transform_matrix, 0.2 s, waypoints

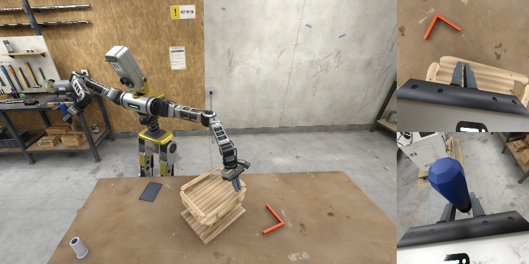R 402 -305 437, 43 -67 -61, -84 -54 0, 32. L 231 800 224, 12 37 -92, 95 -31 0, 6. Base. Camera 880 1003 944, -72 -47 -51, -52 85 -4
right matrix: 0.327 -0.841 0.431 0.402 -0.509 -0.541 -0.669 -0.305 0.796 -0.001 -0.605 0.437; gripper: 0.032
left matrix: 0.289 0.950 0.118 0.231 0.875 -0.312 0.369 0.800 0.387 -0.004 -0.922 0.224; gripper: 0.006
base: 0.000 0.000 0.000

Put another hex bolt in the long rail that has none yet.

right matrix: 0.325 -0.841 0.432 0.402 -0.509 -0.541 -0.670 -0.304 0.797 -0.002 -0.604 0.439; gripper: 0.022
left matrix: 0.292 0.949 0.119 0.232 0.876 -0.315 0.366 0.799 0.385 -0.003 -0.923 0.220; gripper: 0.000
